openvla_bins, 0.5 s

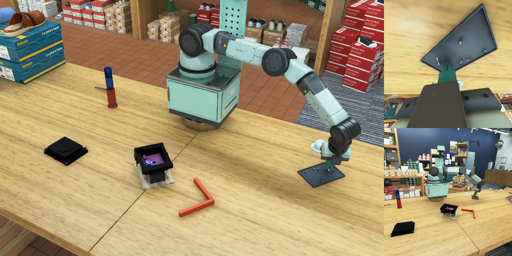R 514 140 1459, 4 58 81, -99 -7 10, 2. Camera 973, 0 -82 -57

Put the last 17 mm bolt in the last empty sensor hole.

124 132 121 128 188 170 1
